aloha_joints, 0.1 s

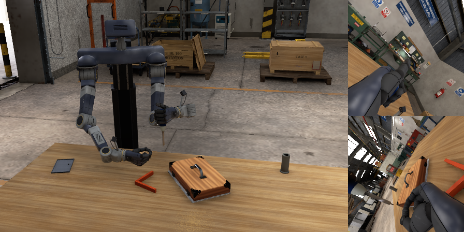R joints 3 43 -44 33 133 -57 -16, 567 114 109, -38 92 7, 91 39 -13, 0, tips 18 40 106, 19 50 107, 7 45 62, -10 43 56, -22 42 51. L joints -3 37 33 80 77 -93 17, 550 115 323, -19 -98 3, -98 18 -12, 0, tips 64 -96 80, 22 -35 71, 5 -34 72, -11 -32 71, -29 -45 76. Torso joints 555. Base. Camera 2255 -41 946, -92 15 -35, 17 99 -1
[-0.056, 0.646, 0.570, 1.392, 1.342, -1.623, 0.291, 0.00, 0.064, -0.096, 0.080, 0.022, -0.035, 0.071, 0.005, -0.034, 0.072, -0.011, -0.032, 0.071, -0.029, -0.045, 0.076, 0.044, 0.751, -0.765, 0.571, 2.320, -0.994, -0.272, 0.00, 0.018, 0.040, 0.106, 0.019, 0.050, 0.107, 0.007, 0.045, 0.062, -0.010, 0.043, 0.056, -0.022, 0.042, 0.051, 0.555, 0.000, 0.000, 0.000]

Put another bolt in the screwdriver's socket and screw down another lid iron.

[0.050, 0.774, 0.549, 1.121, 1.327, -1.688, 0.171, 0.00, 0.064, -0.096, 0.080, 0.022, -0.037, 0.065, 0.005, -0.037, 0.064, -0.011, -0.036, 0.065, -0.029, -0.045, 0.074, 0.072, 0.814, -0.800, 0.545, 2.249, -0.937, -0.159, 0.00, 0.018, 0.045, 0.104, 0.020, 0.046, 0.105, 0.007, 0.044, 0.063, -0.011, 0.043, 0.056, -0.021, 0.042, 0.051, 0.555, 0.000, 0.000, 0.000]
